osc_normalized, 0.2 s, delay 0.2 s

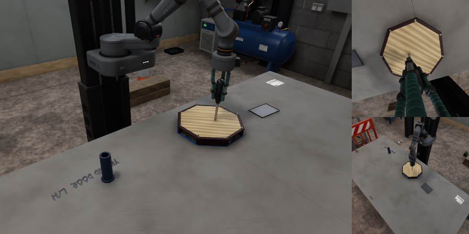R 505 260 173, -1 1 -100, 43 -90 -2, 36. Base. Camera 1184 -618 715, -63 58 -52, 66 75 4

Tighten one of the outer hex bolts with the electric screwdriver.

[-0.001, 0.000, -0.011, 0.000, 0.000, 0.000, 0.59, 0.000, 0.000, 0.000]
